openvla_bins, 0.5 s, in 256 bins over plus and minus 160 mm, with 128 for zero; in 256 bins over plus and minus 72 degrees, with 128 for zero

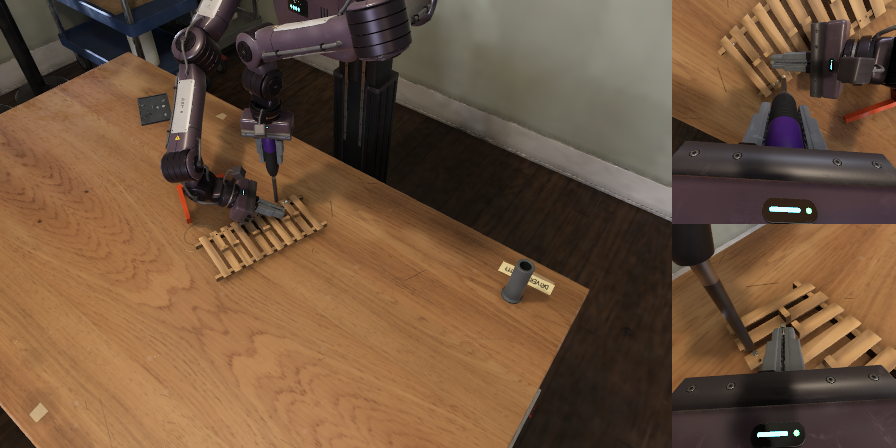R -146 -30 1275, 86 31 40, 5 75 -66, 2. L -153 -158 1182, -1 66 75, -99 -10 7, 31. Base. Camera 964, 1 -66 -75

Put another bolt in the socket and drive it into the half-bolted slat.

120 121 112 121 126 126 0 128 127 127 128 128 128 0 128 128 128
